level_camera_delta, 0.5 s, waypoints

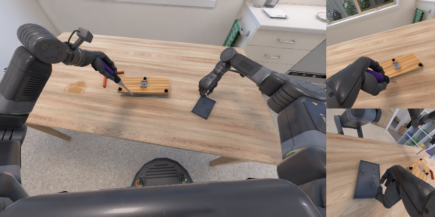R 255 510 409, 6 99 -8, -85 0 -52, 1, tips 18 35 107, 18 59 108, 6 43 74, -10 40 66, -22 39 59. L -219 333 384, 37 93 -3, 5 -5 -100, 22, tips 15 -27 124, 23 -62 125, 6 -66 125, -11 -43 57, -22 -41 51. Base. Head -3 53. Camera 555, 0 85 53, 100 -1 0

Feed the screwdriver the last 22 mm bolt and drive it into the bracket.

R488506490497432496501t500500500i500500499m500500500r500500500l500500500 L500499500500500500485t501477492i499510496m501511496r500500499l501501501 B500500500
